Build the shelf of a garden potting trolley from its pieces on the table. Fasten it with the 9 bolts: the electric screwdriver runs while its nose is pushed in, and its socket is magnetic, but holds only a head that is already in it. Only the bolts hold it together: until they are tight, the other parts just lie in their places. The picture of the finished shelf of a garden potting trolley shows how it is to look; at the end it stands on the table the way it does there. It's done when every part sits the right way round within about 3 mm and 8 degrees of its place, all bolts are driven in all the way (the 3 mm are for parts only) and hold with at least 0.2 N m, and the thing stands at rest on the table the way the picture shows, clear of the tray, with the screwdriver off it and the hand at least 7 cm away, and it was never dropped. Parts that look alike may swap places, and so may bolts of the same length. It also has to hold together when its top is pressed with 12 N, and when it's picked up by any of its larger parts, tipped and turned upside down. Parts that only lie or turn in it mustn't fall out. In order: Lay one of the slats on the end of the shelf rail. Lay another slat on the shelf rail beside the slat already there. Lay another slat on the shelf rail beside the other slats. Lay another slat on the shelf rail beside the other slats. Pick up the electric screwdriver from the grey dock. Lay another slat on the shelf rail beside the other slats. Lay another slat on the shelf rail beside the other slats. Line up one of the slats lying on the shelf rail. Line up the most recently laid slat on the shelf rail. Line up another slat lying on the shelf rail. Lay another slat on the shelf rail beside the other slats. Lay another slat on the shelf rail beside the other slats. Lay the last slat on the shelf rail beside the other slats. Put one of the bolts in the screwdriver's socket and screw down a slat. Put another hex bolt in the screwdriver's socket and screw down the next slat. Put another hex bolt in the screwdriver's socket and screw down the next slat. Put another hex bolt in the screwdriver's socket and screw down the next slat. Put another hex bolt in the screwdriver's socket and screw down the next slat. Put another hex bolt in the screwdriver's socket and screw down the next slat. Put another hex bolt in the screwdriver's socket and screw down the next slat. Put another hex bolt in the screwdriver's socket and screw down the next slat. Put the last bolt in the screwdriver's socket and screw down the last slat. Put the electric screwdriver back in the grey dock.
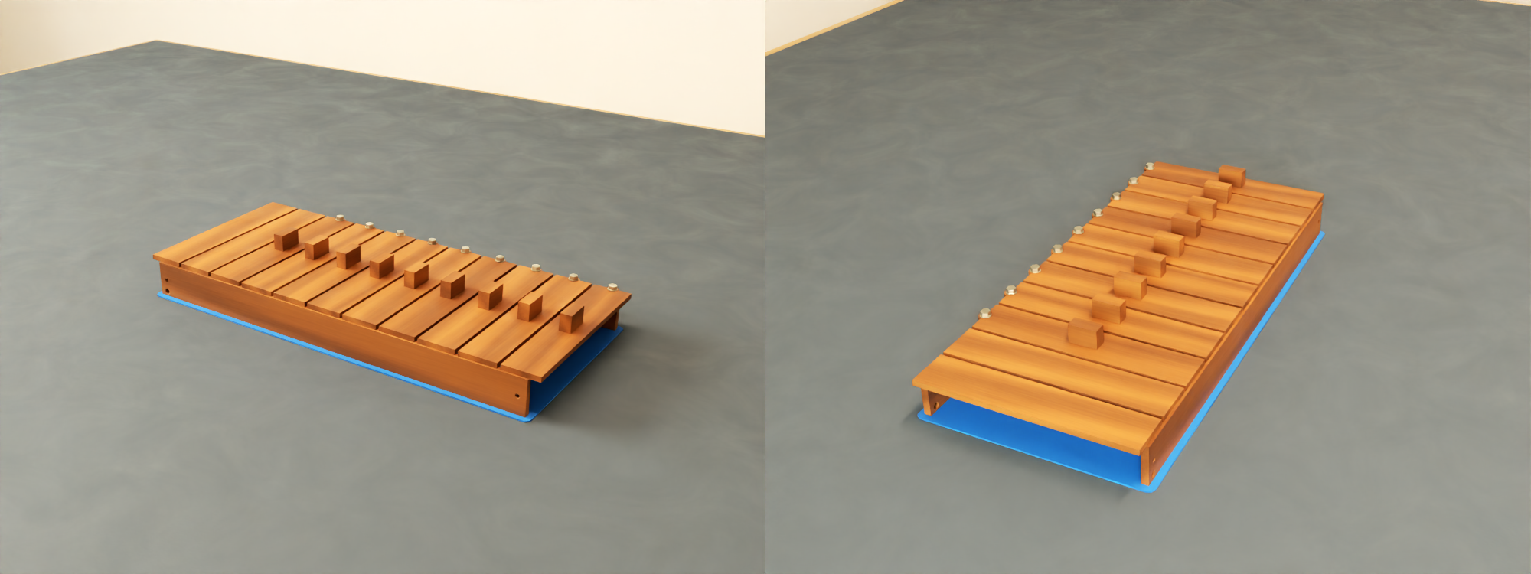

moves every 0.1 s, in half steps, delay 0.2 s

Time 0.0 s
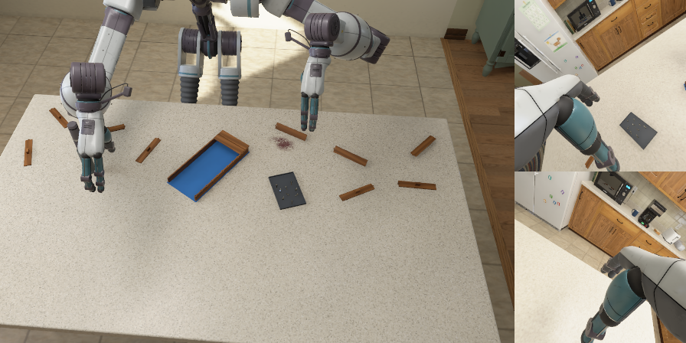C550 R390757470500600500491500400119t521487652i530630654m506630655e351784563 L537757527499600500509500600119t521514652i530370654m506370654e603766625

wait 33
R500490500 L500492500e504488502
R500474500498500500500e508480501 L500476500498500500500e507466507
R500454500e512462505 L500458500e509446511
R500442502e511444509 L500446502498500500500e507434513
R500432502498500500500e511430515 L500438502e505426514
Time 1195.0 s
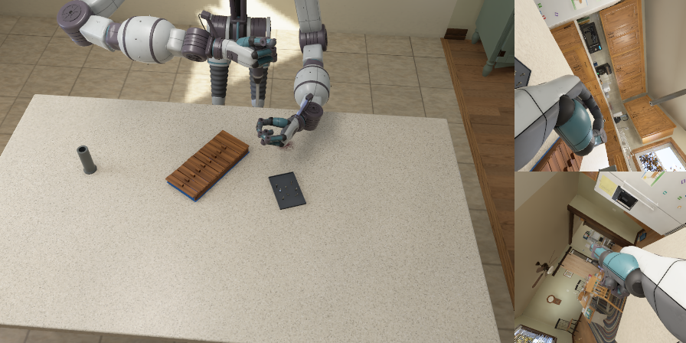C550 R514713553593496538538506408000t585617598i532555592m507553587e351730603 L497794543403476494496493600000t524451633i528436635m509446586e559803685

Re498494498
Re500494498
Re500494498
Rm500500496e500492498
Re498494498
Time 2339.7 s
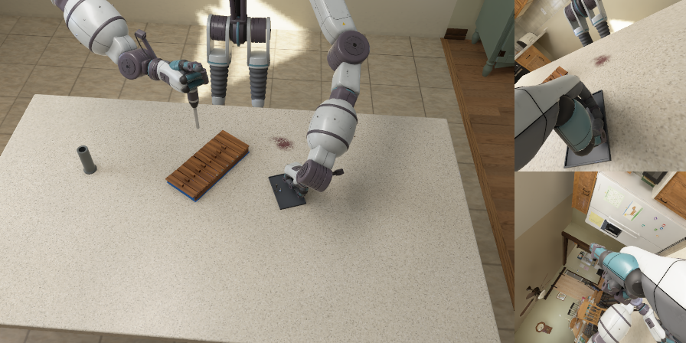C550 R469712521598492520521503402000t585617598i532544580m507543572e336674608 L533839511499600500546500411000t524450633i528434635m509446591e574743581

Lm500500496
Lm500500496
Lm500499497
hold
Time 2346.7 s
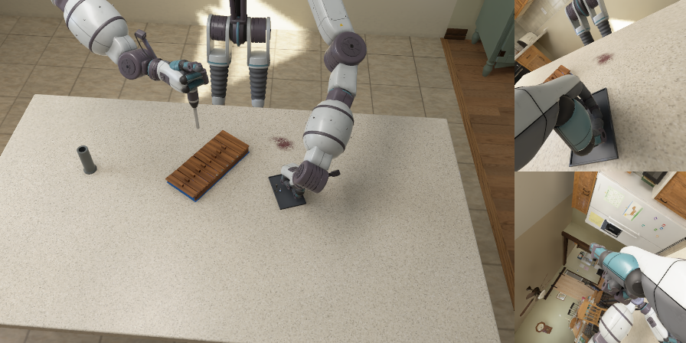C550 R469712521598492520521503402000t585617598i532544580m507543572e336674608 L530839510499600500546500411000t524450633i528434635m509445583e571743580

hold
Lt500502500i500498500
hold
Lt500504500i499496500
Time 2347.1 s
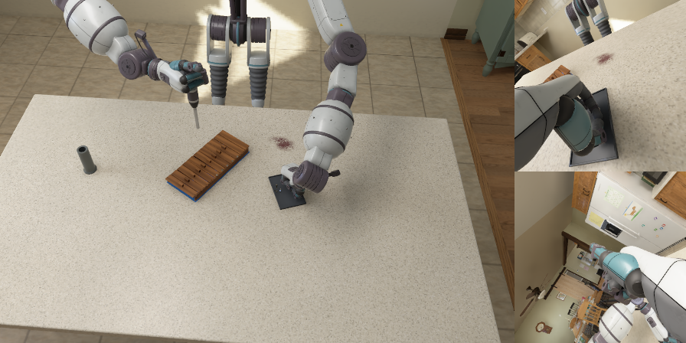C550 R469712521598492520521503402000t585617598i532544580m507543572e336674608 L530839510499600500546500411000t524451633i528433635m509445583e571743580

Lt500505500i499493500m500500503
Lm500500506
Lm500500507
Li500499501m500500506
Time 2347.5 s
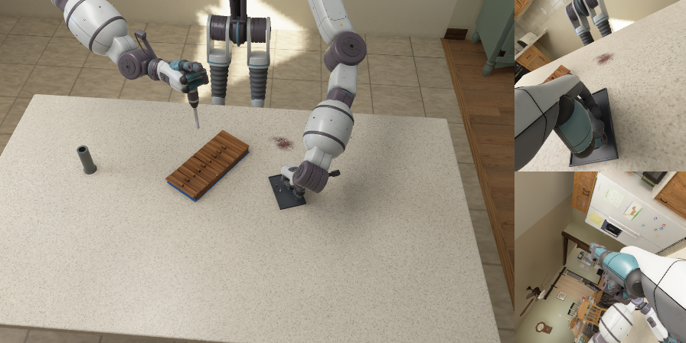C550 R469712521598492521521503402000t585617598i532544580m507543572e336674608 L530839510499600500546500411000t524456633i527428635m509446585e571743580

hold
Lm500500502
hold
Lm500500501
L500494502
L500486502500498500500
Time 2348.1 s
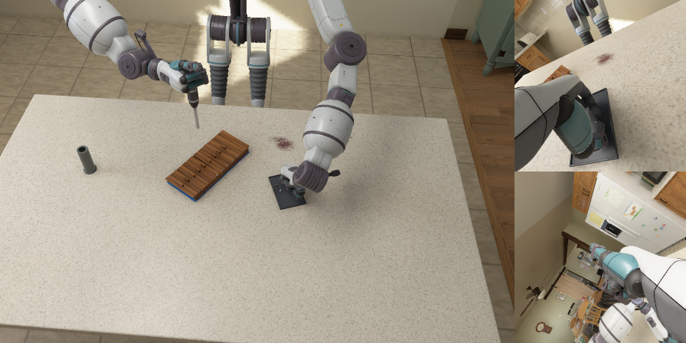C550 R469712521598492520521503402000t585617598i532544580m507543572e336674608 L530839510499600500546500411001t524457633i527426635m509446592e571743580

L502486500502490500500
L502490500502482502500e514494503
L502496500502472502500
L502496500504466502500
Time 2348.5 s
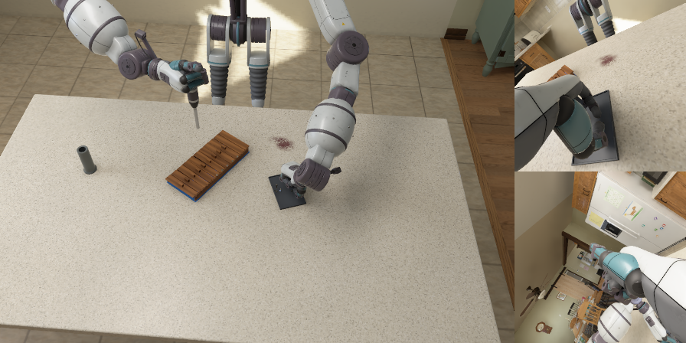C550 R469712521598492521521503402000t585617598i532544580m507543572e336674608 L530837510499600500551501414001t524457633i527426636m509446593e573743580

L504500502504464502500
L504500500504462502500
L502498500504462504500
L504498502502464504500
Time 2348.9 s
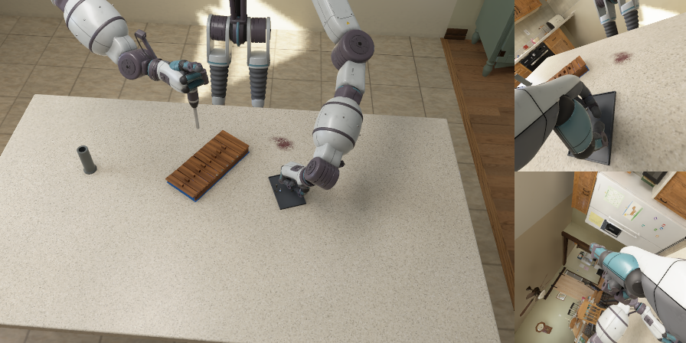C550 R469712521598492520521503402000t585617598i532544580m507543572e336674608 L530837510498600503571503429001t524457633i527426636m509446593e578743583

L504498502502464502500
L504500502504462502500e538504525
L502500500504464504500
L504498500502464504500
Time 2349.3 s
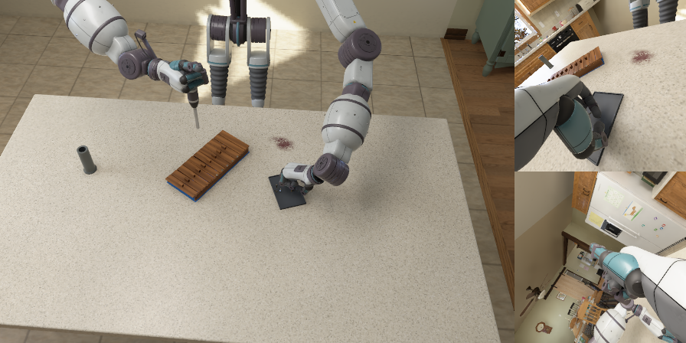C550 R469712521598492520521503402000t585617598i532544580m507543572e336674608 L531836510496600505587506452001t524457633i527426636m509446593e585745588

L504498502502464502500
L506498501502462502500
L502500502502462504500
L504500502502464504500e537500531
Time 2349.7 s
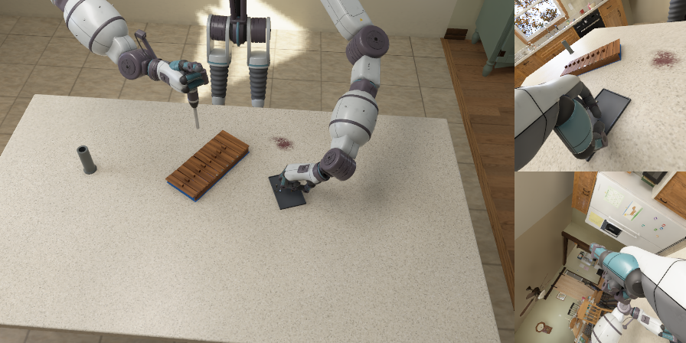C550 R469712521598492520521503402000t585617598i532544580m507543572e336674608 L532836510494600507597508478001t524457633i527426636m509446593e592746594

L504500502504464502500
L504498502504464502500
L504502504502464502500
L504500502502462502500
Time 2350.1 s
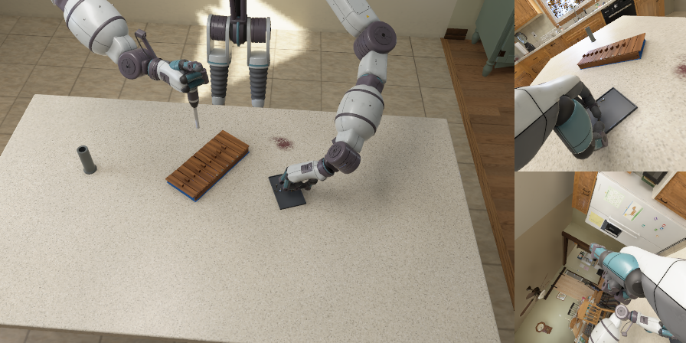C550 R469712521598492520521503402000t585617598i532544580m507543572e336674608 L532835510491599508599509506001t524457633i527426636m509446593e600747600

L504498500502462502500
L502500504502464504500
L504500504502464502500e532490527
L504500502502464502500
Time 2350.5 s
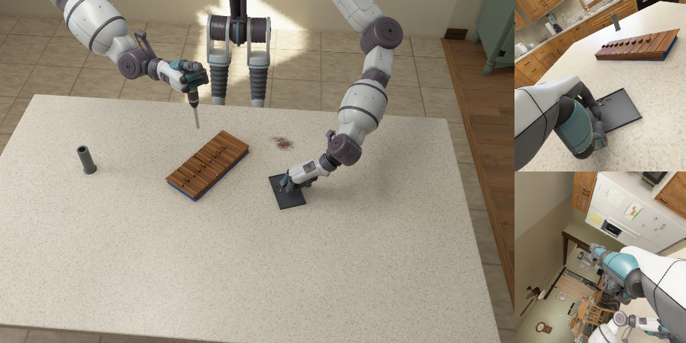C550 R469712521598492520521503402000t585617598i532544580m507543572e336674608 L533836510487599508594509534001t524457633i527426636m509446593e607747607

L504498502502464502500
L502502504504464502500
L502498502502462502500
L504498502502462502500e525476512
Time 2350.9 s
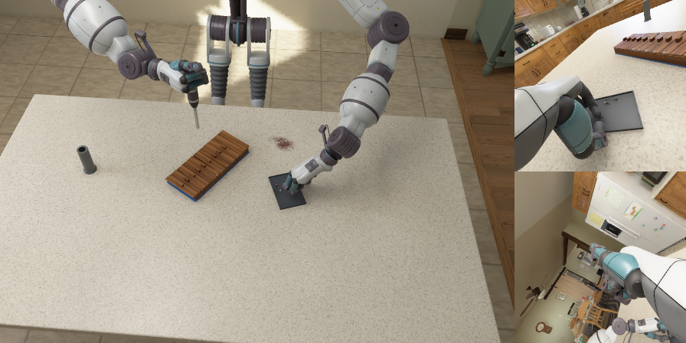C550 R469712521598492520521503402000t585617598i532544580m507543572e336674608 L533836511484598507581509558001t524457633i527426636m509446593e613744612

L504498504502464502500
L502498502502464502500
L502500502504464502500
L502500502504464502500
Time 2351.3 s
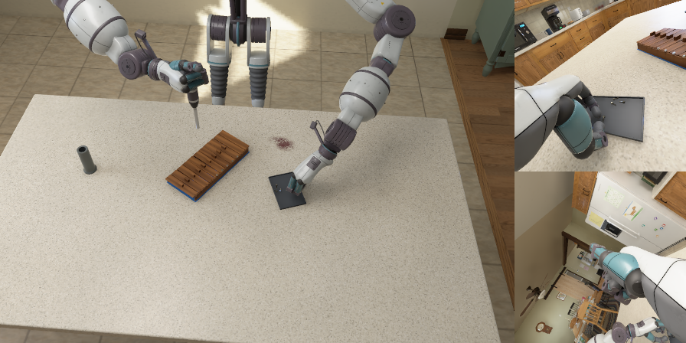C550 R469712521598492521521503402000t585617598i532544580m507543572e336674608 L534835511481598505561508579001t524457633i527426636m509446593e618740615

L502500504504464500500
L502500504504462500500
L502498502502462502500
L502500502502462502500
